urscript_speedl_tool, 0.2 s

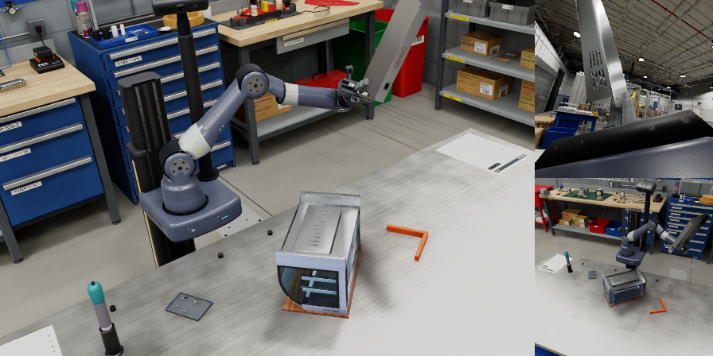R 256 637 1653, 28 -56 -78, -91 -40 -3, 0. Base. Camera 1088, -4 50 87, 100 9 0

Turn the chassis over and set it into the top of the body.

speedl(in_tool([0.070, 0.143, 0.124, -0.33, 0.05, 0.55]), a=5)
rq_move(253)
set_base([0.000, 0.000, 0.00])
